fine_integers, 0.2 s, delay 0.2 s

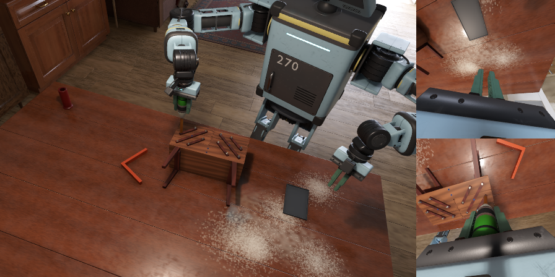R 494 -259 291, 0 -1 -100, 35 -94 1, 37. L 406 329 252, 34 -5 -94, 17 98 1, 12. Base. Camera 1142 270 1019, -59 -36 -73, -60 79 9
49406,-25901,29051,30860,5539,-82,3728,40588,32866,25195,2459,27813,-353,1202,0,0,0

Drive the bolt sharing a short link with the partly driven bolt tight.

49412,-25897,28751,30840,5528,-169,3,40618,32853,25217,2454,27805,-351,1202,4,-16,0
